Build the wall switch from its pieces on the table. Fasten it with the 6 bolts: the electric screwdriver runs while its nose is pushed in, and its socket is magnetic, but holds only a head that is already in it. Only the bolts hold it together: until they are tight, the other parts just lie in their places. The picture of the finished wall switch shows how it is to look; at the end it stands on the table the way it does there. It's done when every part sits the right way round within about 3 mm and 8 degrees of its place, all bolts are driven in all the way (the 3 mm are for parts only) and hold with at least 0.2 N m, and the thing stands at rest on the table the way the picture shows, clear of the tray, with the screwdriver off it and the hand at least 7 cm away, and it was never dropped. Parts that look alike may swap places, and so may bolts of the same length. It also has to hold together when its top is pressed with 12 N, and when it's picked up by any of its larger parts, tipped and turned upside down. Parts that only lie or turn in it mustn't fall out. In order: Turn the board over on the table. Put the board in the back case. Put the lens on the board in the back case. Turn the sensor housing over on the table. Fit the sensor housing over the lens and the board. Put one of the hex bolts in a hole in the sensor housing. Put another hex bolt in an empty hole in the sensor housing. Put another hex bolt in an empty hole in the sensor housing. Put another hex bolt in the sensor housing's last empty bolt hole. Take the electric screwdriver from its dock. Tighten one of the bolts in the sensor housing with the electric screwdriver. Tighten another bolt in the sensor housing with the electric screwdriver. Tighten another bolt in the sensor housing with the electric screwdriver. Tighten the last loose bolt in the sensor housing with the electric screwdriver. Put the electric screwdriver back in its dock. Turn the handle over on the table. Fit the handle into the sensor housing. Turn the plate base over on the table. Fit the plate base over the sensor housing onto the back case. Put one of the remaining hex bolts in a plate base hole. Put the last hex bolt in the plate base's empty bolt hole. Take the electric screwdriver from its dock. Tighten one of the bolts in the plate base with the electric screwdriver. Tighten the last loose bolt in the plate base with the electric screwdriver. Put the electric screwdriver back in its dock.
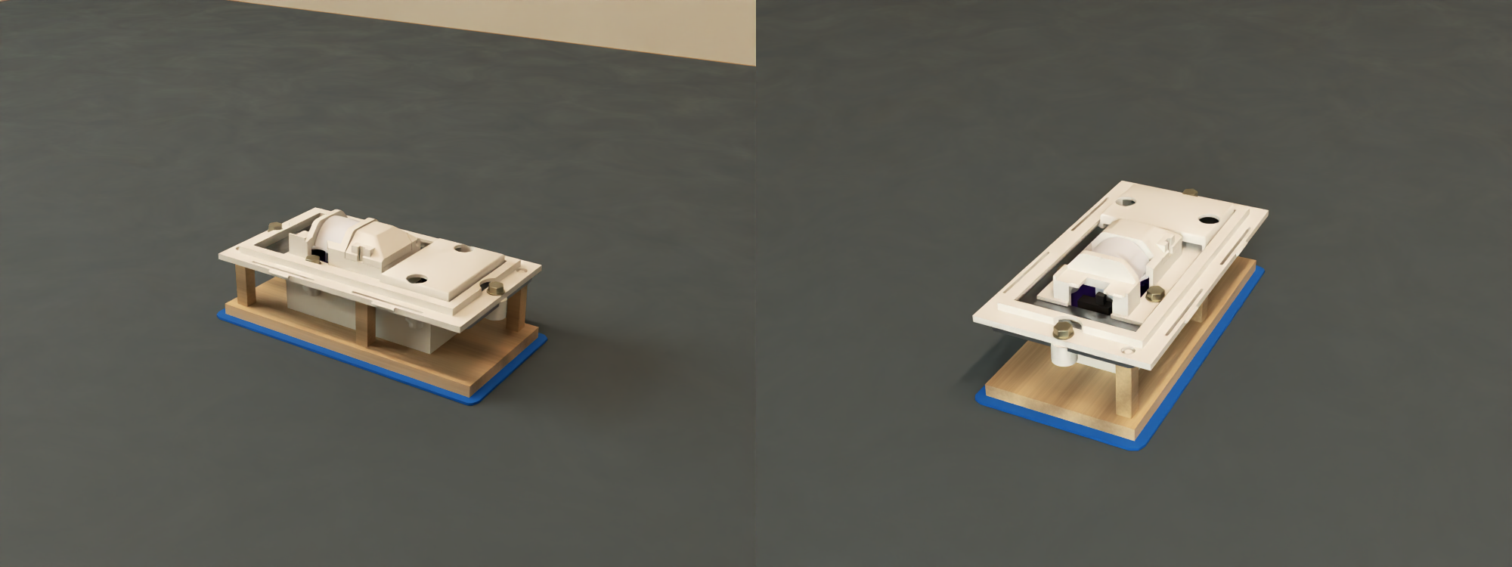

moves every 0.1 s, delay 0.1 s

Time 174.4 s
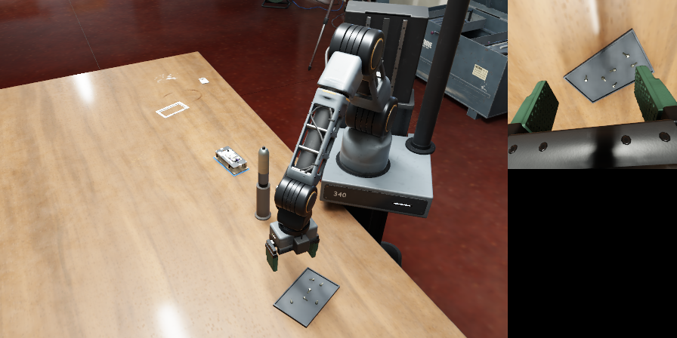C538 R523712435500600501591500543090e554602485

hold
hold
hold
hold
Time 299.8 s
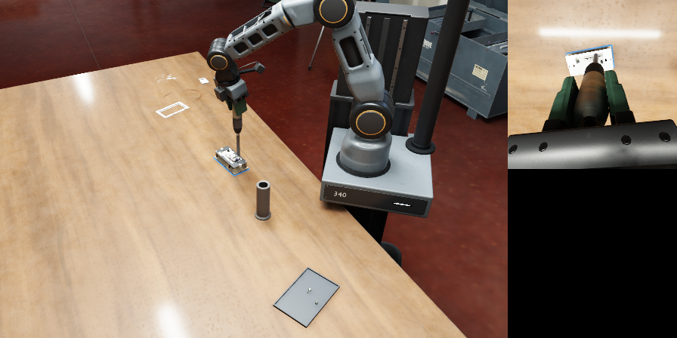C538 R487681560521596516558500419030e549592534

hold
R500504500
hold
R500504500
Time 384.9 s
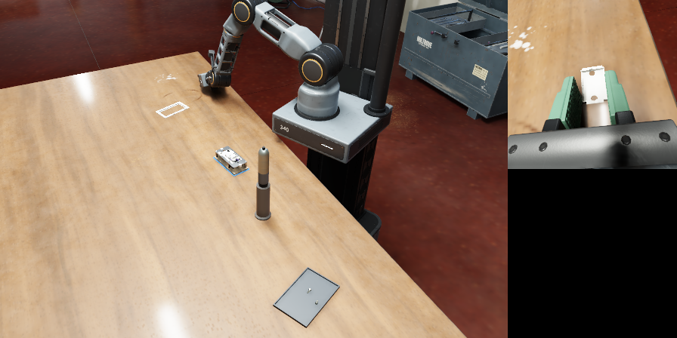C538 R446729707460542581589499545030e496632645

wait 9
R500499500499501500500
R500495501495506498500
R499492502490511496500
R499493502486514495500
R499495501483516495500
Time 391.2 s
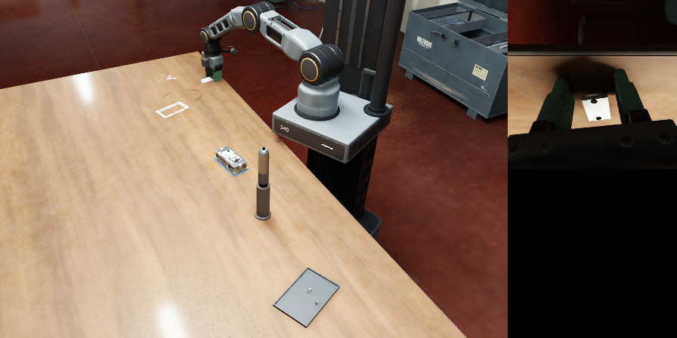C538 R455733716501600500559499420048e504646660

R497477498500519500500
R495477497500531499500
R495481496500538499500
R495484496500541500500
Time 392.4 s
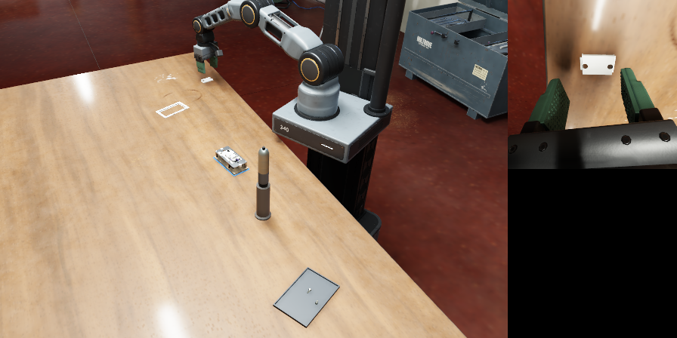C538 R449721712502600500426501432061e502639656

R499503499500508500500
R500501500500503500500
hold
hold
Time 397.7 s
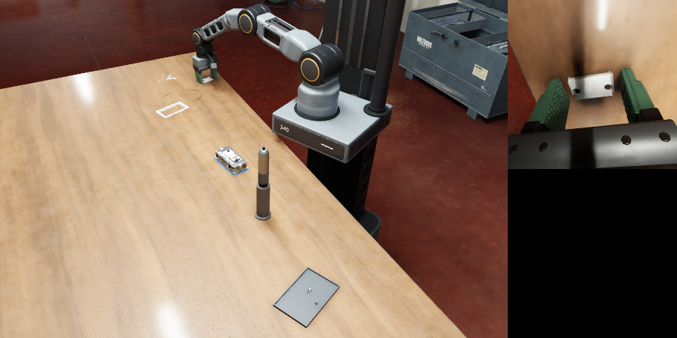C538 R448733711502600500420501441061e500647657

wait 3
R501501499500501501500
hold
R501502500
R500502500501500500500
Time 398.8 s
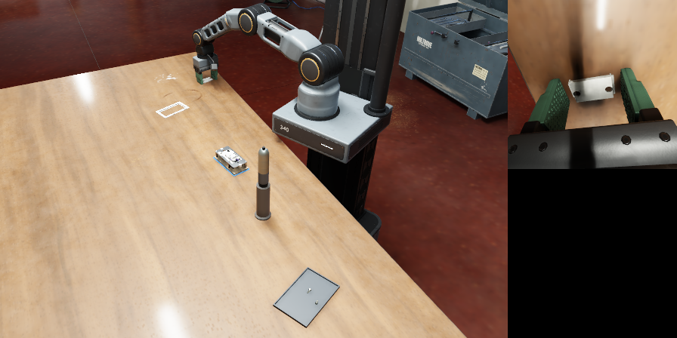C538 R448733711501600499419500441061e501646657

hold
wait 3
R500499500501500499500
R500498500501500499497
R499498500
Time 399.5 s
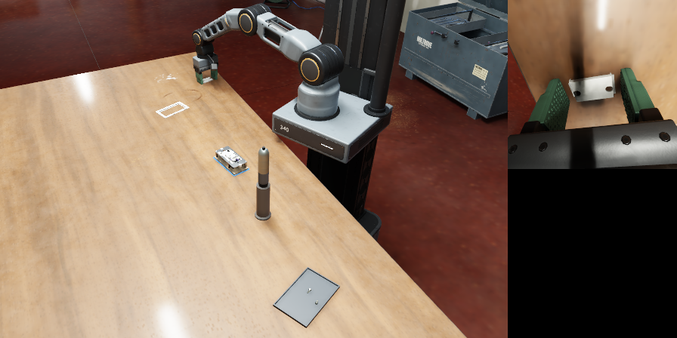C538 R448733711501600500419501441061e501647657

R500499500501499500500
R500500500
hold
R500500500500500500497
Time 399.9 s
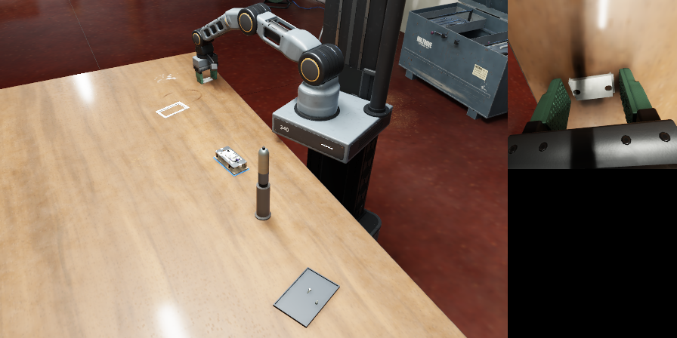C538 R448733711501600501420502441058e501646657

R500500500
R500500500500500500497
hold
R500500500500500500497
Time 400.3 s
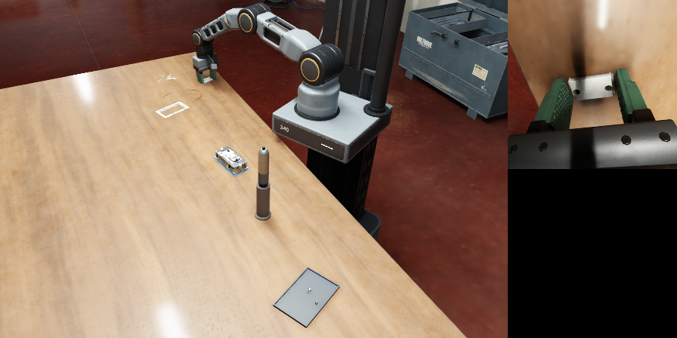C538 R448733711501600501420502441052e501646657

hold
R500499500500500500497
hold
R500500500500500500497
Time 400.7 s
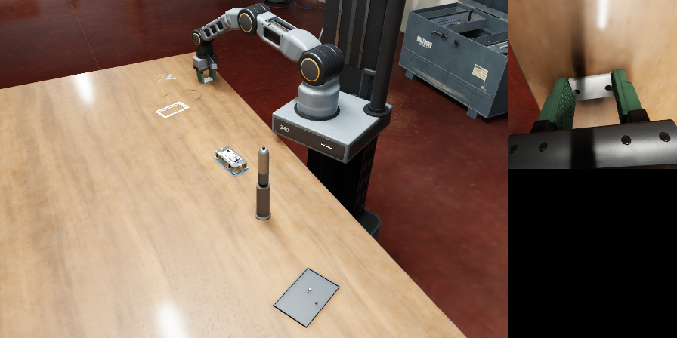C538 R448733711501600501420502441046e501646657

hold
R500500500500500500497
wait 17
R500498500
R500488500
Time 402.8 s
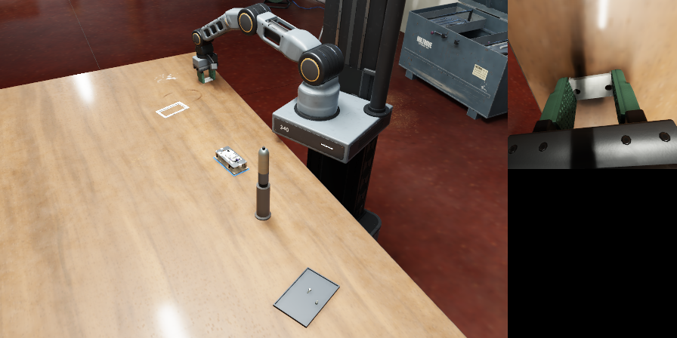C538 R448733711501600501420502441043e501646656

R499477498500499500500
R491472486500492500500
R482474472500484500500
R475482458500477500500
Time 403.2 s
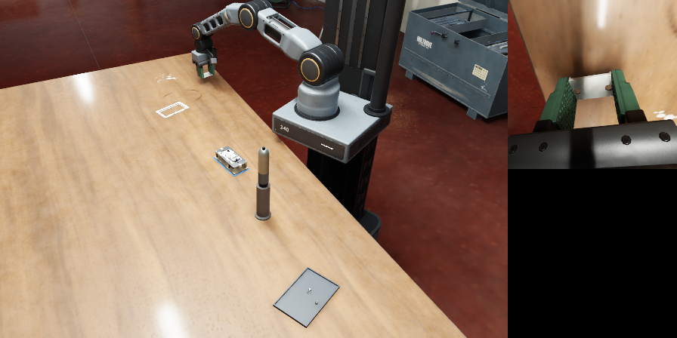C538 R446724708501600501424502435043e500638652

R474491451500474499500
R475496446500472499500
R477497445499471500500
R481496444499471500500
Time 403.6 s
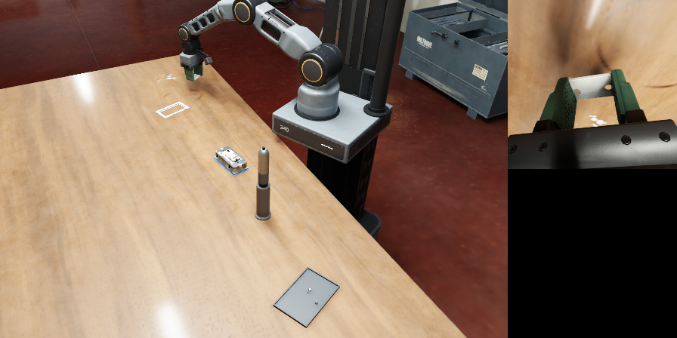C538 R435720687502600502455502411043e495630641

R485496445500471500500
R488496444500471500500
R492497442499470500500
R496497441499470500500
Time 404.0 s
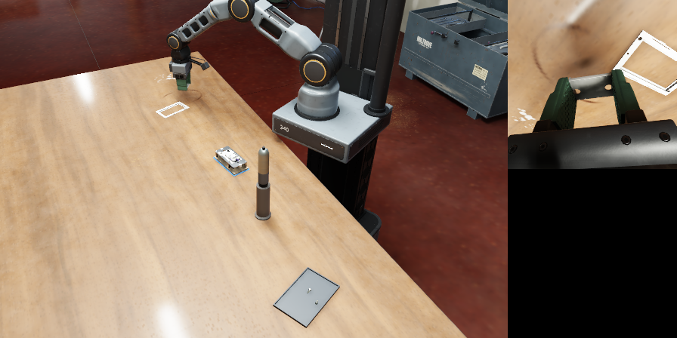C538 R429718663501600502497502400043e493623630

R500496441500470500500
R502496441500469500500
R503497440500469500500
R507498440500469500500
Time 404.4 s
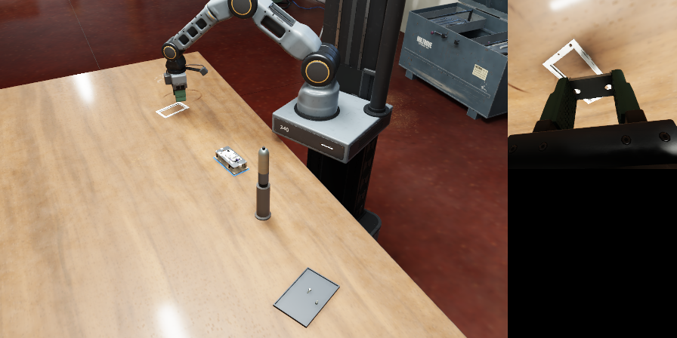C538 R429717641500600502536502407043e494617620

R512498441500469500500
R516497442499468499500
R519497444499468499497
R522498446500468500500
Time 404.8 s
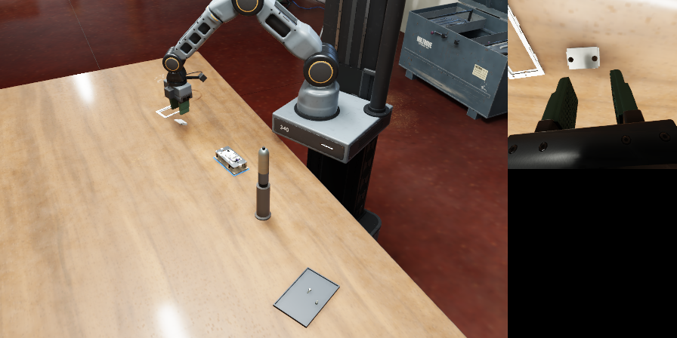C538 R433716616500600502574501433040e497611608

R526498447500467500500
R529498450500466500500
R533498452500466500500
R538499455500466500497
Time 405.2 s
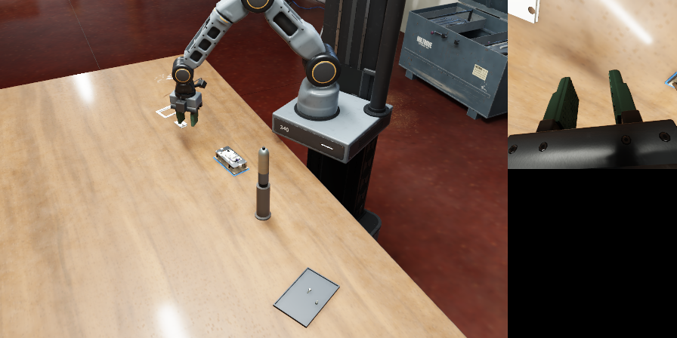C538 R443715594499600502597501476037e503604598

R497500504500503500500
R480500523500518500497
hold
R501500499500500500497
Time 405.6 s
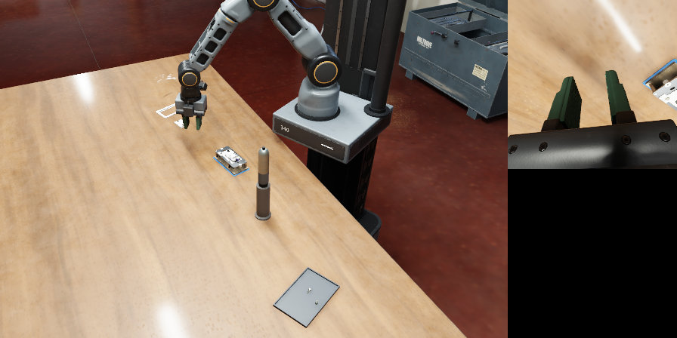C538 R446715590499600502599502486031e505603596

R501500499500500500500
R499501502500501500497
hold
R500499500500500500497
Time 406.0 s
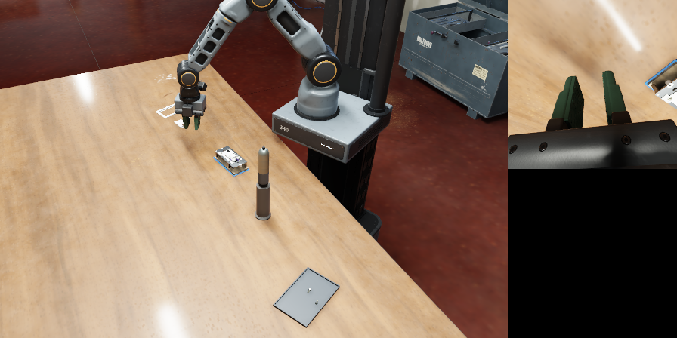C538 R446715590499600502599502486025e504603596

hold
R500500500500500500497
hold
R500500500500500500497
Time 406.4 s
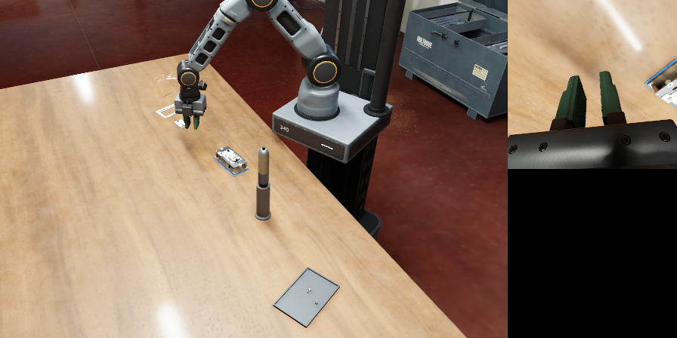C538 R446715589499600502599502485019e505603596

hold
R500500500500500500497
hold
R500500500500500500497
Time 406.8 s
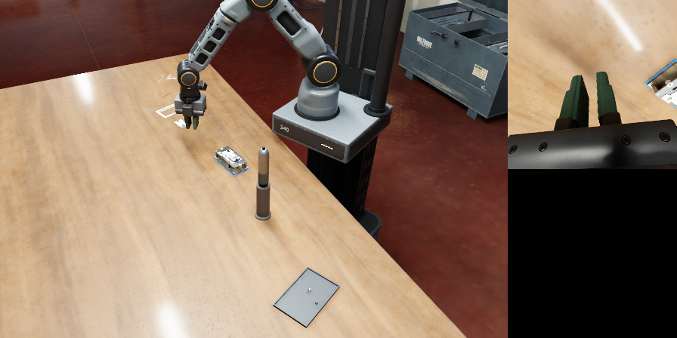C538 R446715589499600502599502486013e505603596

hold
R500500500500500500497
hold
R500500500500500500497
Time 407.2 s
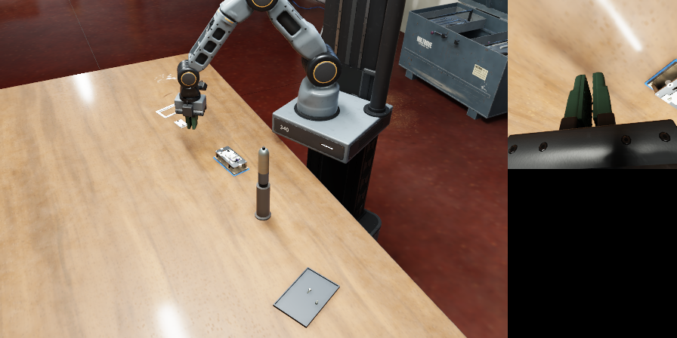C538 R446715589499600502599502486005e505603596

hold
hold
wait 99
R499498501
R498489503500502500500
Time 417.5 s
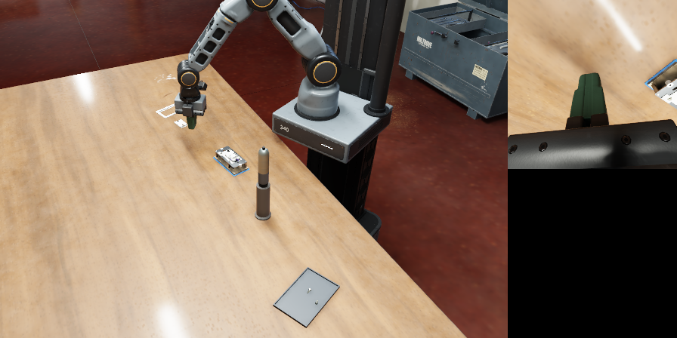C538 R446715590499600502599502486000e505603596

R493483510500506500540
R483490527499517500540
R475503543499526499540
R475511551499530499540
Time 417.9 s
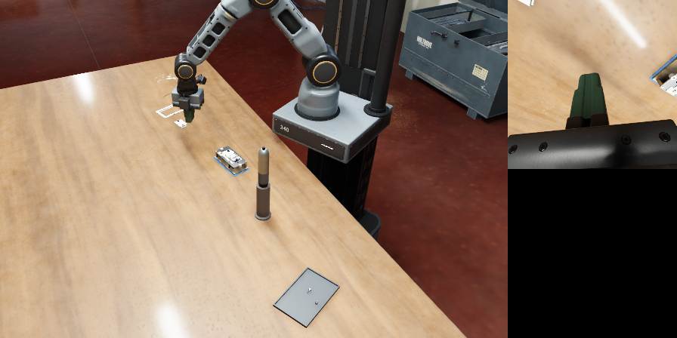C538 R442711597499600501595501469000e503604601

R478512551499529500540
R482513548500526500540
R485514542500522500540
R491517525500514500538
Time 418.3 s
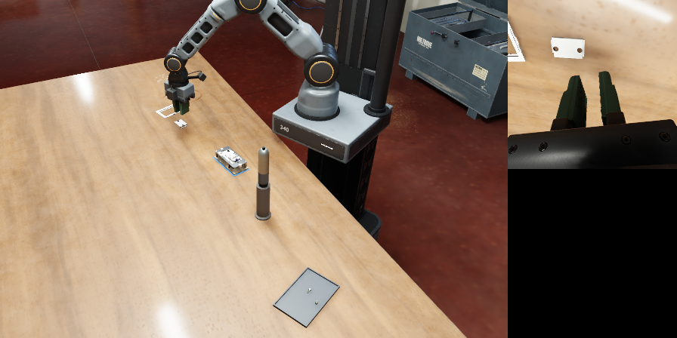C538 R434715616500600501578500437023e497610608

R496517510
R499511501
hold
R500499500500500500500
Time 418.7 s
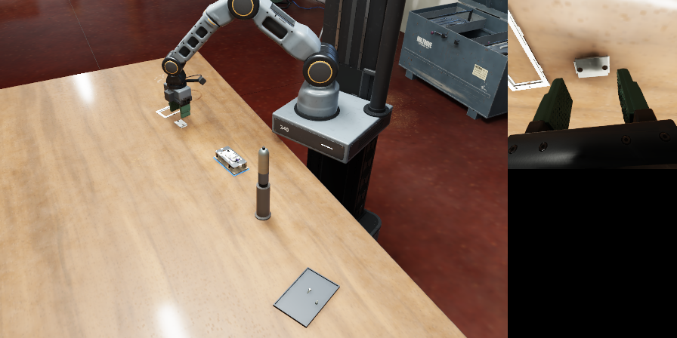C538 R431722623501600500569500428059e493615612

hold
R500500500
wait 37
R500501500
R499507500500503500500
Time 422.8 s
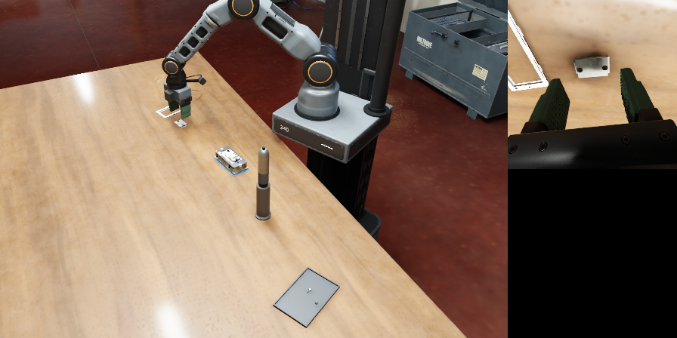C538 R431721623501600500569500428061e493615612

R498514500501506500500
R499519500501506500500
R499520500500505500500
R499518500500503500500
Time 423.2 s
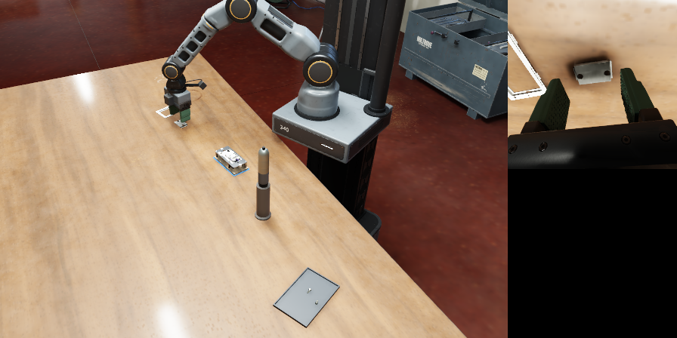C538 R431727623501600501565500424061e491618612

R500514500
R500508499
hold
R500500500
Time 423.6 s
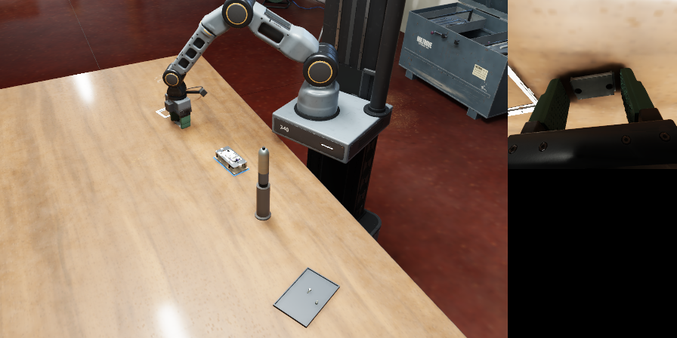C538 R430733623501600501563500422061e488622613

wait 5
R501500499
R501501499
R501502500
R500502500
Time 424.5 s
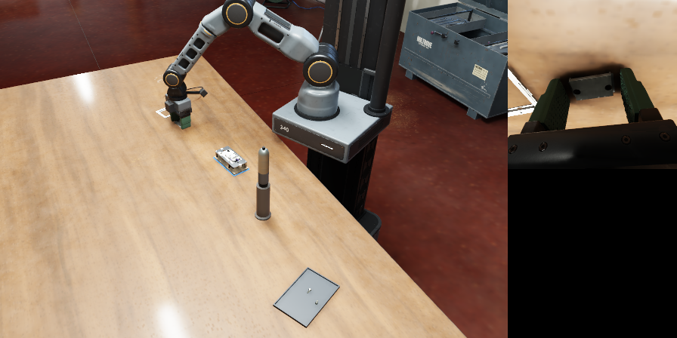C538 R431733622501600501563500422061e488622613

R500502500
R500502500
R500502500
R500500500
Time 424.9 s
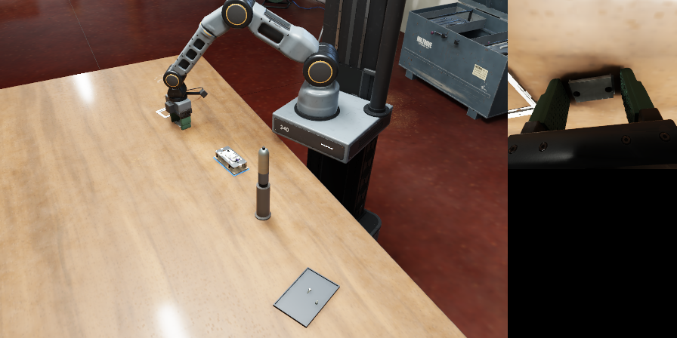C538 R431733622501600501563500422061e488622613

hold
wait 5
R500499500
R499498500500500500497
hold
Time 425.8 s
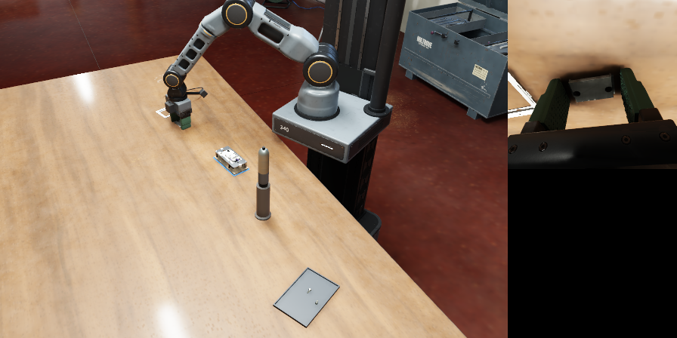C538 R431733622501600501563500422061e488622613

hold
hold
hold
R500500500500500500497
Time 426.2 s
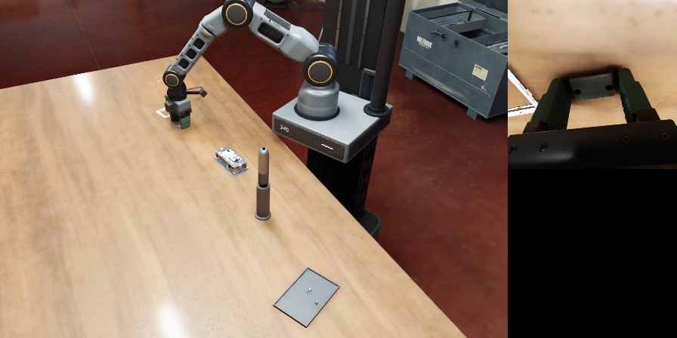C538 R430733622501600501563500422058e488622613

hold
R500500500500500500497
hold
R500500500500500500497
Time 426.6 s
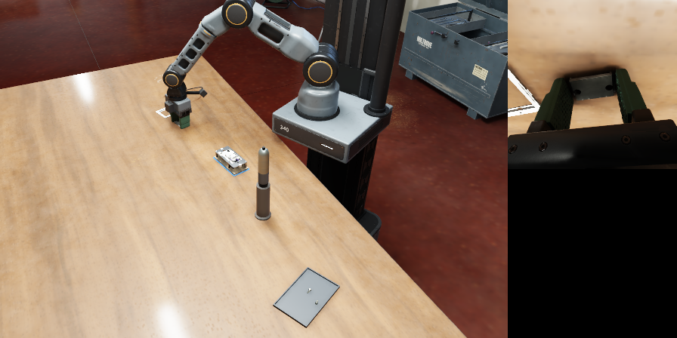C538 R430733622501600501563500422052e488622613

hold
R500499500500500500497
hold
R501500499500500500497
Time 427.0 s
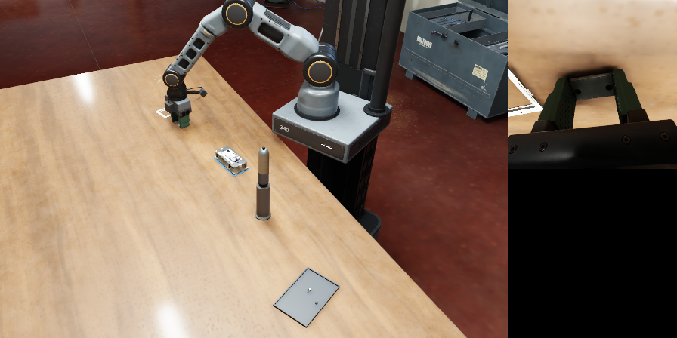C538 R430733622501600501563500422046e488622613

hold
R500500500500500500497
hold
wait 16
R500493500
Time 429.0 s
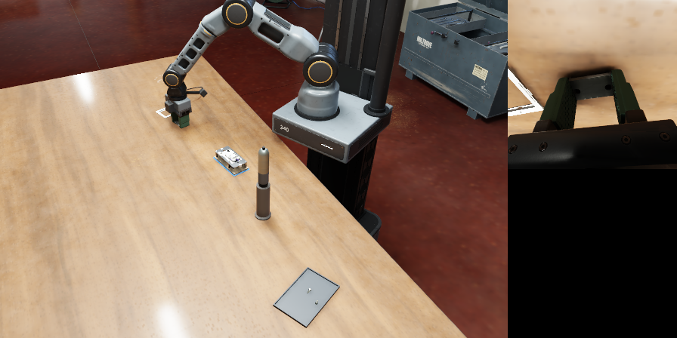C538 R431733622501600501563500422043e488622613

R500482500
R502472493500496500500
R506466482500489500500
R511468467500480500500
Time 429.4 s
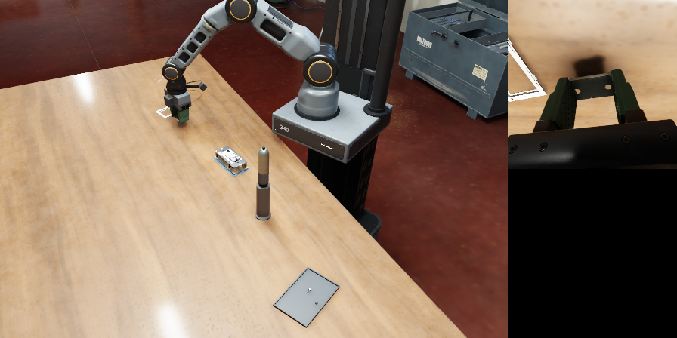C538 R432722619500600501568500427043e493615610

R516476455500473500500
R522484450500469500500
R526487451500468500500
R531490451500467500500
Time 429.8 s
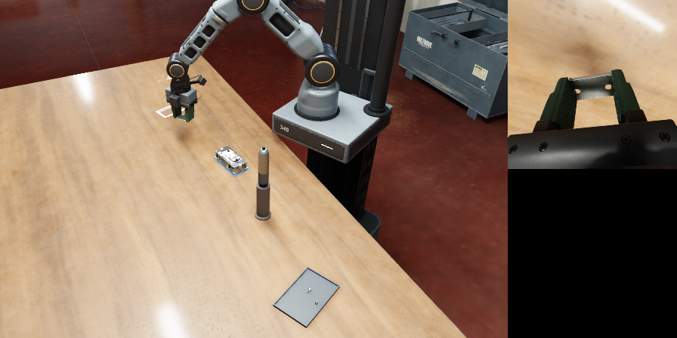C538 R439715602500600501590501456043e499608603

R534493452500466499500
R537497455500466499500
R541500458500465500500
R543502462500465500500
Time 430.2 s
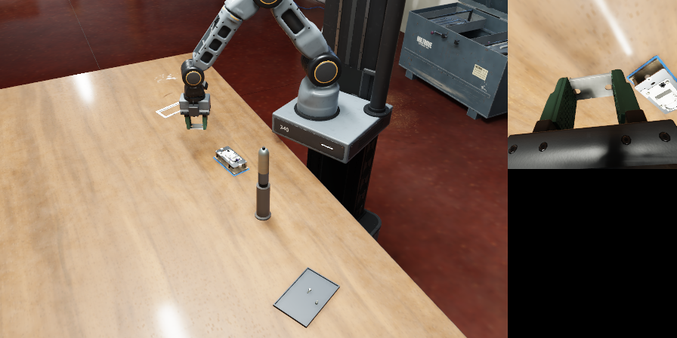C538 R453712582499600502600501504043e508600594

R545504465500464500500
R542510471500467499500
R535518479499475499500
R523523487499484499500
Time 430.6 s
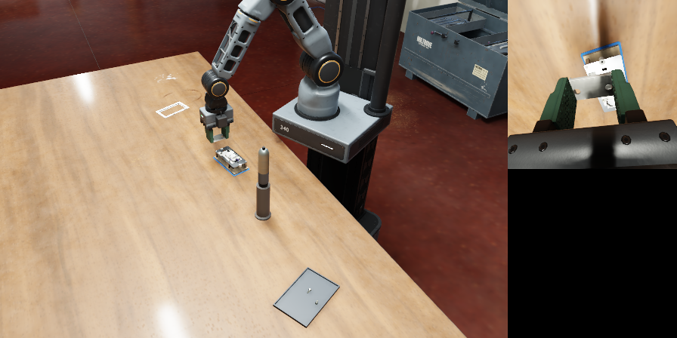C538 R471715569499600502586500551043e517596588

R510521495500493500500
R501514499
R499506500
hold
